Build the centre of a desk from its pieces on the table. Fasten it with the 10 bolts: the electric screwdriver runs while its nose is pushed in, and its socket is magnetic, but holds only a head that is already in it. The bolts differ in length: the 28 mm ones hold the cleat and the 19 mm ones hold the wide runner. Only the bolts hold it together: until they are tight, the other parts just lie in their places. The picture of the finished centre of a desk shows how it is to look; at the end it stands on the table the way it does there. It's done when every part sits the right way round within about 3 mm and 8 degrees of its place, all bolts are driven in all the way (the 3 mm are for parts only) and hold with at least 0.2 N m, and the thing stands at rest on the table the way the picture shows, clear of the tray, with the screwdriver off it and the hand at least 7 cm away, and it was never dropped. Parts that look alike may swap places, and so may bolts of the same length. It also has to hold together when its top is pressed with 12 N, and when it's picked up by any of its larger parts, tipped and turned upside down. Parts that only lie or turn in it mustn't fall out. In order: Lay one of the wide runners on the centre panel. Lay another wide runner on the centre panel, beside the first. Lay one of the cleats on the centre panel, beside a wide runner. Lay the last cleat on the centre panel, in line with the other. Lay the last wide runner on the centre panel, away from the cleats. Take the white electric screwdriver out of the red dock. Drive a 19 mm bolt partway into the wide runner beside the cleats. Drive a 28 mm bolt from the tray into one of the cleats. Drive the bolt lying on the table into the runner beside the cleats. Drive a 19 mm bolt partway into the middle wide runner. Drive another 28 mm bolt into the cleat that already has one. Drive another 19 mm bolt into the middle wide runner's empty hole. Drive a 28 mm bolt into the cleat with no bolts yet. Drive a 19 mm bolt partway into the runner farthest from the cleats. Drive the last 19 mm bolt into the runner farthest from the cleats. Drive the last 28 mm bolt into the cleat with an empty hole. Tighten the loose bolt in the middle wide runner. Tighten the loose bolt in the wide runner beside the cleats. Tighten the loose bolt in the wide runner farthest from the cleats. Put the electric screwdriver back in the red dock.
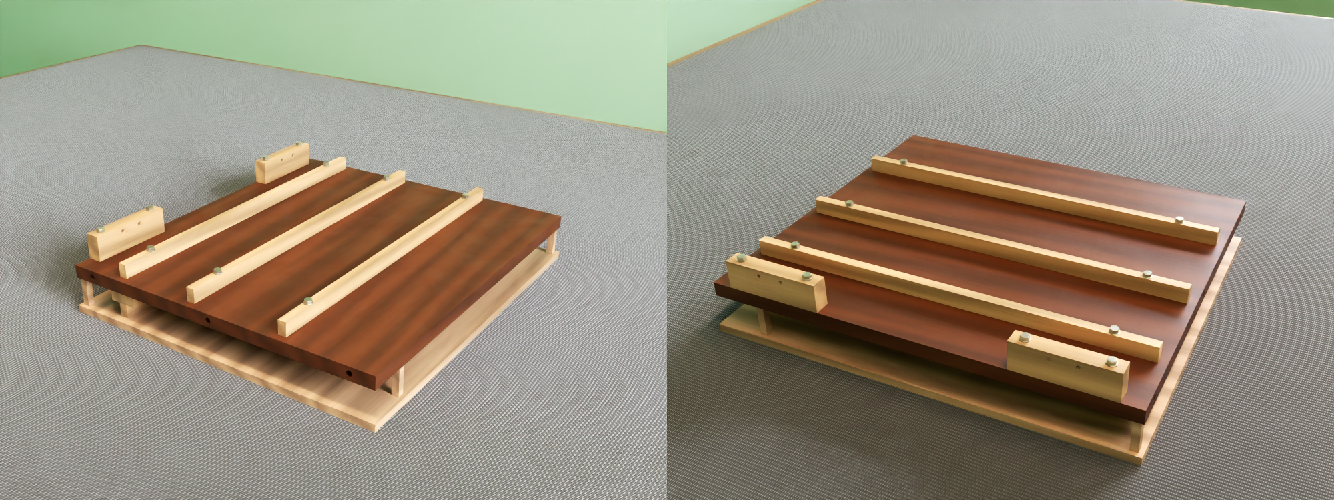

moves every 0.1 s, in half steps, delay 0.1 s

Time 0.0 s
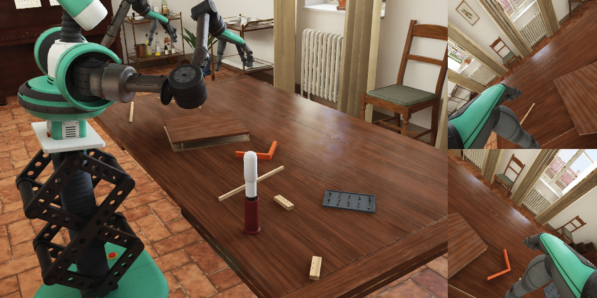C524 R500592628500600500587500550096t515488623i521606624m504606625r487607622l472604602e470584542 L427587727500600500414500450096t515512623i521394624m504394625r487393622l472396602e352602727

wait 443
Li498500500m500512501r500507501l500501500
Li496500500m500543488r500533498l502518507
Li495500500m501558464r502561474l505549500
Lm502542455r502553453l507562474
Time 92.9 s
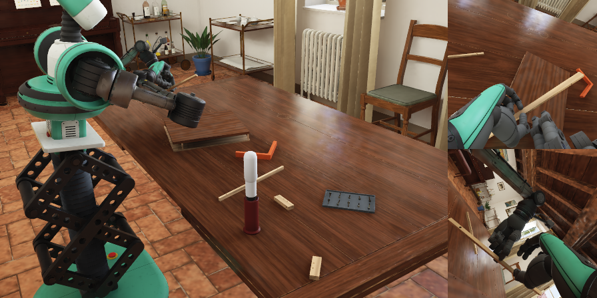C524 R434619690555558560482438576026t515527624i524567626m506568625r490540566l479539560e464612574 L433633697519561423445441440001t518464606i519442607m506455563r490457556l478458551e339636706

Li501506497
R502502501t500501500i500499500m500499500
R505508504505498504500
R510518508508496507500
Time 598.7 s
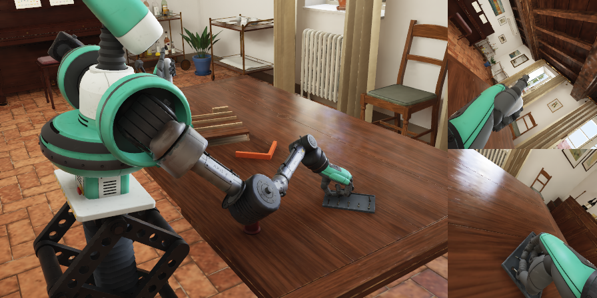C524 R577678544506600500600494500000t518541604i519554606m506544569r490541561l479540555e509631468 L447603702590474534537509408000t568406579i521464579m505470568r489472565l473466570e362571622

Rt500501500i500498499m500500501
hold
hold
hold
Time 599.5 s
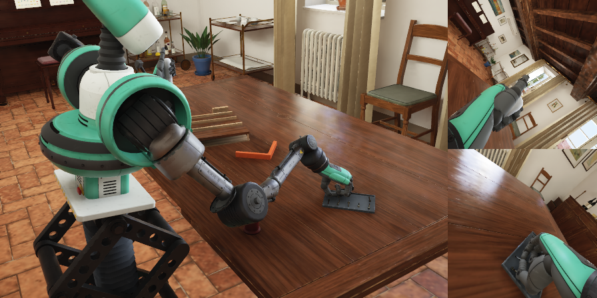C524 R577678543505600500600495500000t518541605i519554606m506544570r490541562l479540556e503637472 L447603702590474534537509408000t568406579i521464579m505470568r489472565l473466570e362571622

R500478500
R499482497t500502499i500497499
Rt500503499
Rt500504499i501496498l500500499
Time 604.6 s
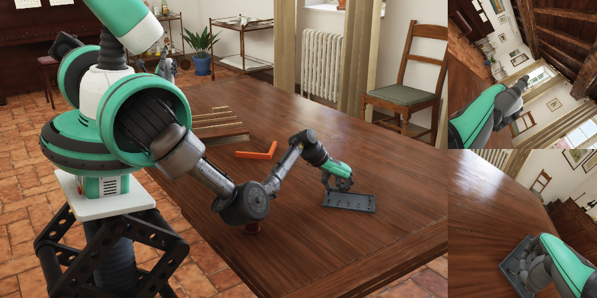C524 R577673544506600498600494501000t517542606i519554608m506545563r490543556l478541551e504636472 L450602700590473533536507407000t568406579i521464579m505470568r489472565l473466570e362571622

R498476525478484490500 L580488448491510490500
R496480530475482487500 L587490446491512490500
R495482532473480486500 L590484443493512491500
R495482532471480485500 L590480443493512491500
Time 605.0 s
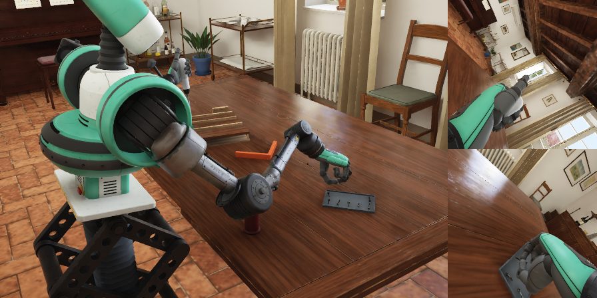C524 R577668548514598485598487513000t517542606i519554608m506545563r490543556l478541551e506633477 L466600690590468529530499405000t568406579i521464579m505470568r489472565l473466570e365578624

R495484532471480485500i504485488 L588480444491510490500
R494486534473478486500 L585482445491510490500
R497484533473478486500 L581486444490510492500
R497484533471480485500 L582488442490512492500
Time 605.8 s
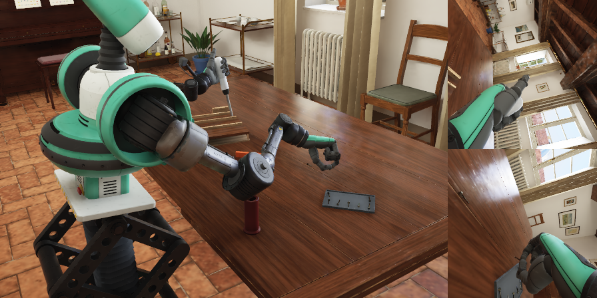C524 R576661561543579456586481548000t518542606i519554608m506545563r490543556l478541551e507627489 L503594666588458520514483402000t568406579i521464579m505470568r489472565l473466570e383603628

R496488528471480485500 L588484444490510492500
R494488528471480485500 L585484441490510492500
R496486528473480486500 L587484442490510492500e584530485
R494488528473480486500e503486516 L588486442490510492500
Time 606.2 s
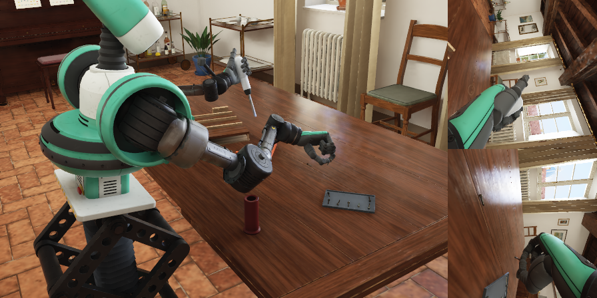C524 R576658567558563448575484564000t518542606i519554608m506545563r490543556l478541551e507624494 L522591655587453516505477403000t568406579i521464579m505470568r489472565l473466570e400613626

R495490526471478485500 L589486440491510490500
R496486524471478485500 L589484440491512490500
R496488524473480486500 L588484442490512492500
R497484527473480486500 L585482445490510492500e583498464
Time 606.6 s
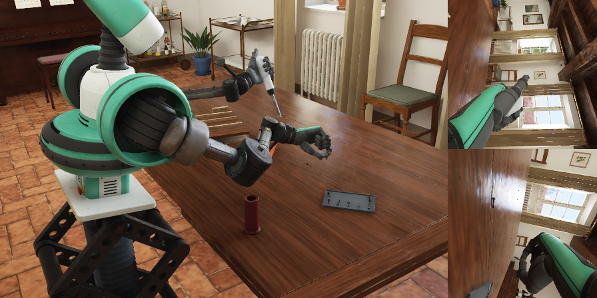C524 R575655573573543447561493579000t518542606i519554608m506545563r490543556l478541551e507621498 L543588641584447512495470405000t568406579i521464579m505470568r489472565l473466570e424618618

R497486527473480486500 L580484443490508492500
R497486527471478485500 L572486447492508493500r500498495
R497486527471478485500 L558490457493508495500
R497484527473478486500 L539492474494506498500
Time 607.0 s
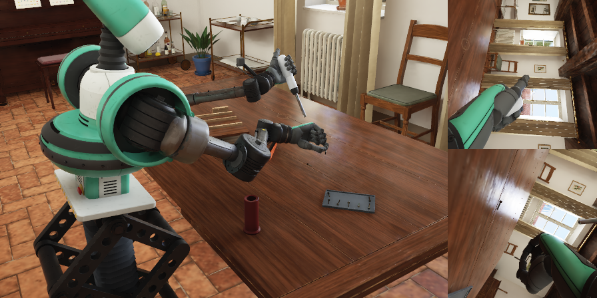C524 R575652579583526451550503586000t518542606i519554608m506545563r490543556l478541551e507620500 L558585631581442511487465407000t568406579i521464579m505470568r489472565l473466570e437617612

R495484526473480486500 L519496488
R497484527471480485500
R499484527471480485500
R499486525473480486500 L499496502
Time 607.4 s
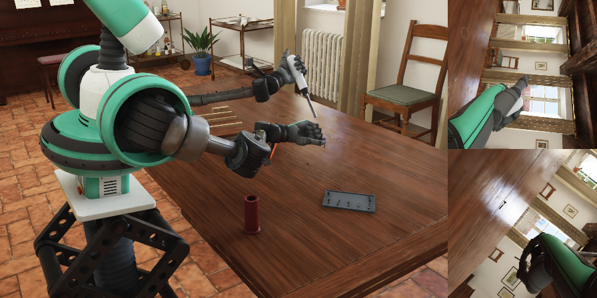C524 R575648585592508461538517591000t518542606i519554608m506545563r490543556l478541551e507618502 L564584627581442510485463408000t568406579i521464579m505470568r489472565l473466570e442617608

R498486525472478488500 L500496500
R496486524471478487500
R498486525471480485500 L499498497498500499500
R498486523473480486500 L498498499
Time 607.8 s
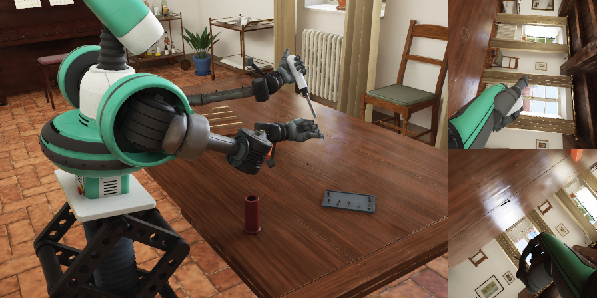C524 R575645591596491475526533591000t518542606i519554608m506545563r490543556l478541551e508616502 L564584627581442510485463408000t568406579i521464579m505470568r489472565l473466570e442617608

R499486521477482488500
R499488515482486491500 L500498500
R496492511487490493500 L502504494
R497494508491494497500e506490500 L503512491e503500497
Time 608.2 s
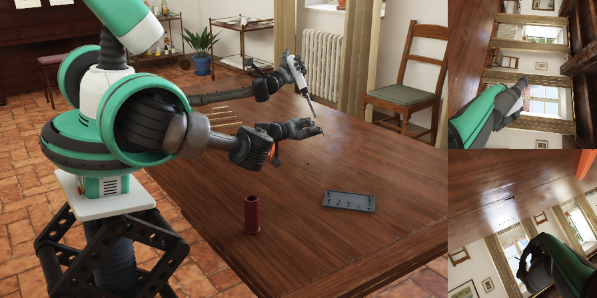C524 R575642596597479490519546587000t518542606i519554608m506545563r490543556l478541551e509614502 L564584627580441510485463408000t568406579i521464579m505470568r489472565l473466570e442617608

R499496504496496499500 L507518487
L507516487
L506514489
Rt503514492 L504508495
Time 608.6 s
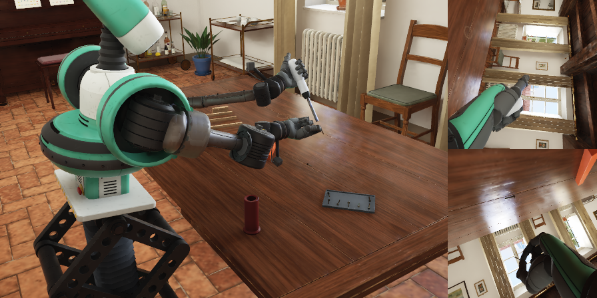C524 R575641597597477494517550585000t518542606i519554608m506545563r490543556l478541551e510613502 L565588625580441510484463408000t568406579i521464579m505470568r489472565l473466570e443617607

hold
hold
hold
hold
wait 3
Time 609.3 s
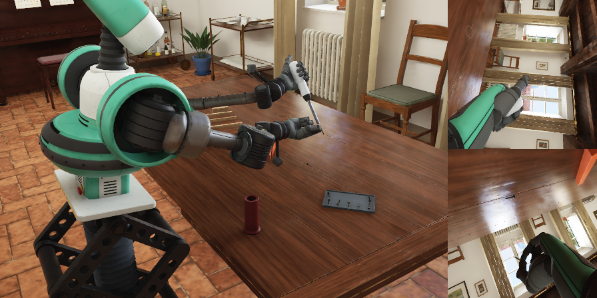C524 R575641597597477494517549585000t518542606i519554608m506545563r490543556l478541551e510613502 L566589625580441510485463408000t568406579i521464579m505470568r489472565l473466570e443618606

hold
hold
hold
hold
Ri504484487
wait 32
R498496499
R497494501
R495492502
R495492502
R495492502
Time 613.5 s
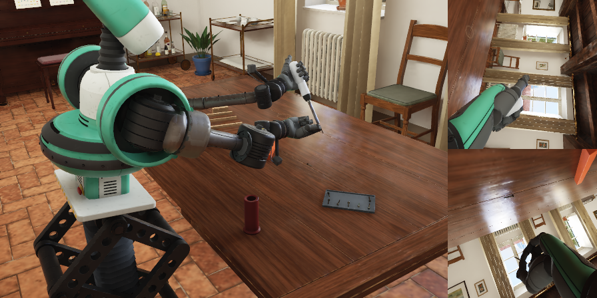C524 R574640597597477494517549585000t518542606i519554608m506545563r490543556l478541551e510613502 L566589625580441510485463408000t568406579i521464579m505470568r489472565l473466570e443618606

R497494503
R497496503
R496496499
hold
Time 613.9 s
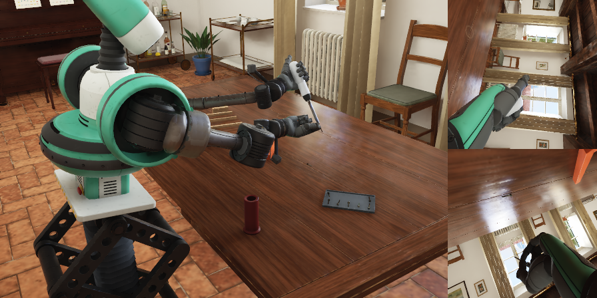C524 R574640598597477494517549585000t518542606i519554608m506545563r490543556l478541551e510612502 L566589625580441510485463408000t568406579i521464579m505470568r489472565l473466570e443618606

R501498496
R503498499
R500500500
R496500501
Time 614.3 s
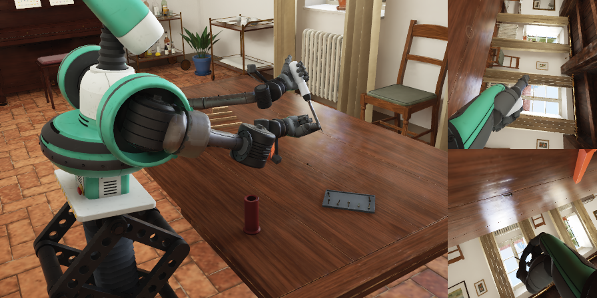C524 R574639598597477494517549585000t518542606i519554608m506545563r490543556l478541551e511612502 L566589625580442510485463408000t568406579i521464579m505470568r489472565l473466570e443618606

R497498497
L499496497
R500496500
R499498502t503513492
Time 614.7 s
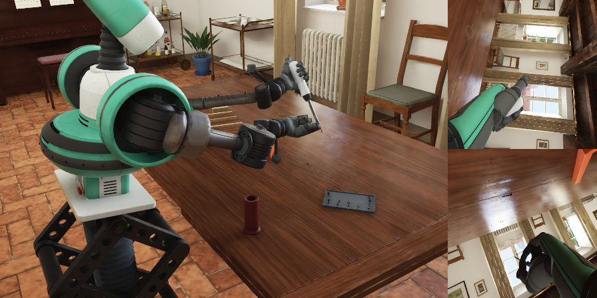C524 R574639598597477494517549585000t518542606i519554608m506545563r490543556l478541551e511612502 L566589625580441510485463408000t568406579i521464579m505470568r489472565l473466570e443618606

R496498501 L500498500500500500500
hold
R501498498
R504496499
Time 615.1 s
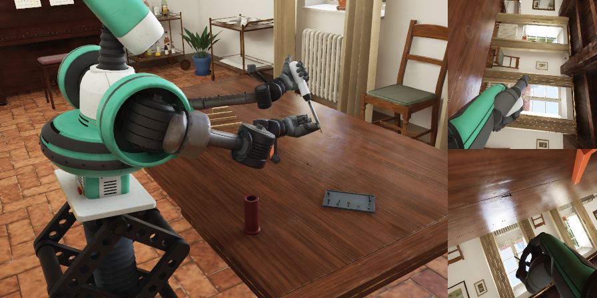C524 R573639598597477494517549585000t519541606i519553608m506545563r490543556l478541551e511613502 L566589625580441510484463408000t568406579i521464579m505470568r489472565l473466570e443618606

R501498503
R497500503
R494498498
hold
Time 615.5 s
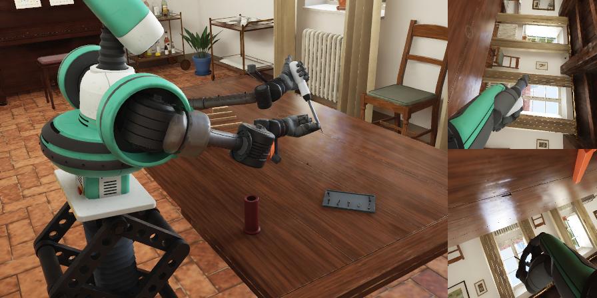C524 R574639598597477494517549585000t519541606i519553608m506545563r490543556l478541551e510612502 L566589625580441510484463408000t568406579i521464579m505470568r489472565l473466570e443618606

R498496499
Li500500494
Rt501514492
R500498500i504484486
hold
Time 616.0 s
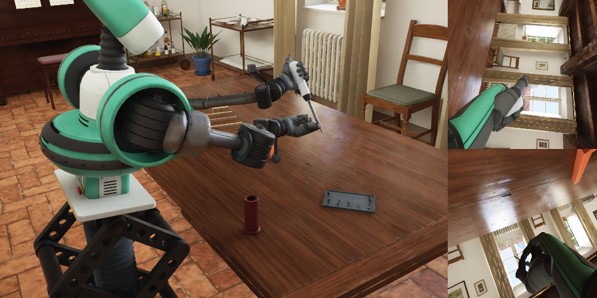C524 R573639598597477494517549585000t519541606i519553608m506545563r490543556l478541551e511612502 L566589625580441510484463408000t568406579i521464579m505470568r489472565l473466570e443618606

hold
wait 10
R500498500501504498500 L498498499497496501500
R499498502505512493500 L501500503495490507500
R497498503508518490500 L502502505492482510500
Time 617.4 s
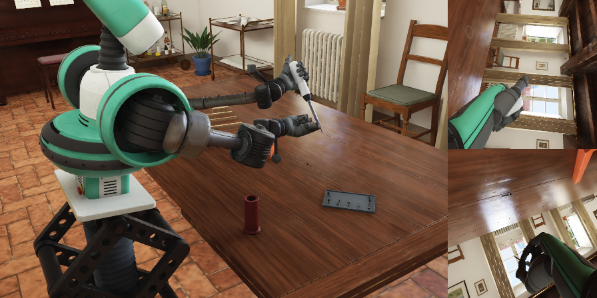C524 R574639598597476492519549585000t519541606i519553608m506545563r490543556l478541551e509613504 L566589625581442512487462408000t568406579i521464579m505470568r489472565l473466570e444618605

R497498503508520488500 L502502505492480512500
R499498502507518487500 L501502503492482512500
R497498501 L502498501493488508500
hold
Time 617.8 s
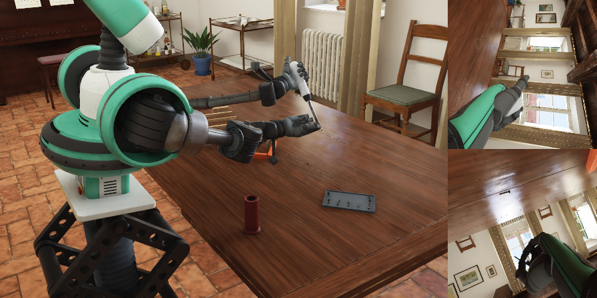C524 R574639598593470479533543584000t519541606i519553608m506545563r490543556l478541551e502613512 L566590627583449524500458409000t568406579i521464579m505470568r489472565l473466570e447617602

R498496499
hold
hold
hold
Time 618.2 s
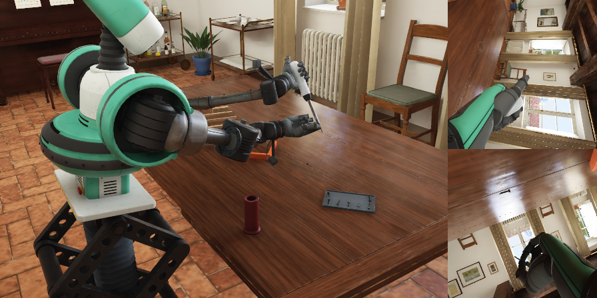C524 R574639598593469478534542584000t519541606i519553608m506545563r490543556l478541551e501613513 L567590627583451526503456410000t568406579i521464579m505470568r489472565l473466570e448617602

Rt500513493
hold
R500496500499496504500 L499498497501504496500
R498496499495486509500 L498496493506516489500e483500517
R496496499491476514500 L497494490510524484500
R496496499490472517500 L496494488510528483500
